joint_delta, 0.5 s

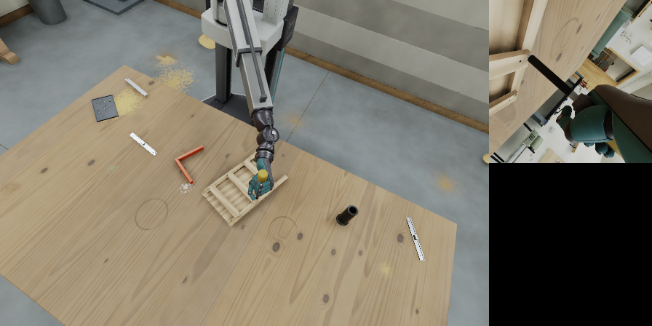R joints -43 72 216 -104 -24 17, 754 495 137, 95 -30 -11, 29 95 -16, 0, tips 36 65 102, 19 31 74, 5 28 74, -8 26 68, -20 27 68. Torso joints 660. Base. Camera 1124 621 943, -50 -21 -84, -49 87 7

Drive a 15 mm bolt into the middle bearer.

R499496501490498507500t498501500i501500494m500500500r500501489l502501486
